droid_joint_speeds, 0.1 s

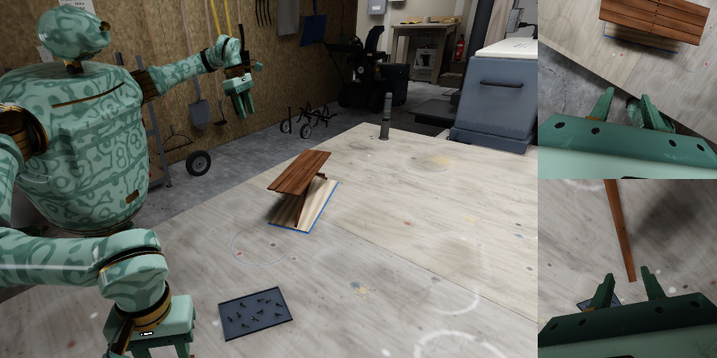R joints 82 49 -61 59 111 -117 -68, 593 -460 122, 0 0 -100, -92 -40 0, 46. L joints 118 69 -88 122 132 -112 80, 456 301 281, 23 -4 -97, -17 -98 0, 46. Torso joints 257. Base. Camera 860 -683 601, -29 83 -48, 95 29 -6

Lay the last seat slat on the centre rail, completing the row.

[-0.04, -0.04, 0.01, -0.07, -0.07, 0.08, -0.07, 0.58, 0.00, 0.00, 0.00, 0.00, 0.00, 0.00, 0.00, 0.58, 0.000, 0.000, 0.000, 0.00]
